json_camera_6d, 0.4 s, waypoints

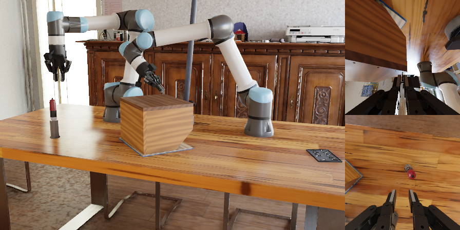R -542 -185 1677, 0 98 22, -97 -6 23, 27. L -65 -138 1776, 64 75 -17, 46 -19 87, 6. Camera 491, 0 -98 -22
{"right": {"position": [-0.542, -0.185, 1.677], "rotation": [-0.235, 0.208, -0.949, -0.972, -0.055, 0.228], "gripper": 0.027}, "left": {"position": [-0.065, -0.138, 1.776], "rotation": [-0.616, 0.637, 0.463, 0.455, -0.191, 0.870], "gripper": 0.006}}

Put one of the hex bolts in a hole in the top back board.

{"right": {"position": [-0.542, -0.185, 1.677], "rotation": [-0.233, 0.209, -0.950, -0.972, -0.053, 0.227], "gripper": 0.027}, "left": {"position": [-0.065, -0.135, 1.777], "rotation": [-0.616, 0.637, 0.463, 0.456, -0.191, 0.869], "gripper": 0.000}}
